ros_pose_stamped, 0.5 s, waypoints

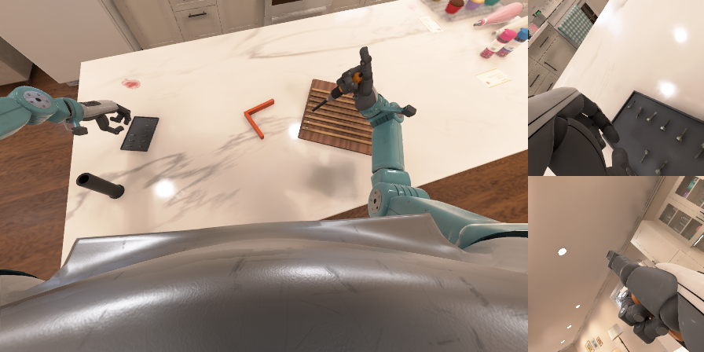R 484 -202 239, -36 90 25, 85 20 48, 0, tips 67 94 79, 22 38 64, 5 34 56. L 561 459 37, 0 1 -100, -91 42 1, 2, tips 18 -34 106, 18 -60 108, 7 -44 74. Base. Head -4 68. Camera 136 -4 550, 37 -3 -93, -7 -100 0
right_pose: {position: {x: 0.4844, y: -0.2023, z: 0.2388}, orientation: {x: -0.203, y: -0.577, z: -0.598, w: 0.519}}
right_gripper: {position: 0.0000}
right_thumb: {thumb_x: 0.0670, thumb_y: 0.0941, thumb_z: 0.0790}
right_index: {index_x: 0.0222, index_y: 0.0378, index_z: 0.0642}
right_middle: {middle_x: 0.0051, middle_y: 0.0344, middle_z: 0.0560}
left_pose: {position: {x: 0.5613, y: 0.4594, z: 0.0372}, orientation: {x: 0.539, y: -0.842, z: -0.003, w: 0.000}}
left_gripper: {position: 0.0022}
left_thumb: {thumb_x: 0.0177, thumb_y: -0.0344, thumb_z: 0.1063}
left_index: {index_x: 0.0183, index_y: -0.0598, index_z: 0.1081}
left_middle: {middle_x: 0.0067, middle_y: -0.0435, middle_z: 0.0740}
base: {forward: 0.0000, left: 0.0000, turn_left: 0.000}
head: {pan: -0.068, tilt: 1.186}

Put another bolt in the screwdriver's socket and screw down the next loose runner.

right_pose: {position: {x: 0.4842, y: -0.2022, z: 0.2392}, orientation: {x: -0.203, y: -0.579, z: -0.597, w: 0.517}}
right_thumb: {thumb_x: 0.0635, thumb_y: 0.0959, thumb_z: 0.0790}
right_index: {index_x: 0.0227, index_y: 0.0399, index_z: 0.0587}
right_middle: {middle_x: 0.0050, middle_y: 0.0390, middle_z: 0.0550}
left_pose: {position: {x: 0.5530, y: 0.4561, z: 0.0243}, orientation: {x: 0.684, y: -0.729, z: -0.003, w: 0.002}}
left_thumb: {thumb_x: 0.0178, thumb_y: -0.0341, thumb_z: 0.1062}
left_index: {index_x: 0.0183, index_y: -0.0597, index_z: 0.1080}
left_middle: {middle_x: 0.0066, middle_y: -0.0437, middle_z: 0.0735}
base: {forward: -0.0001, left: 0.0002, turn_left: 0.000}
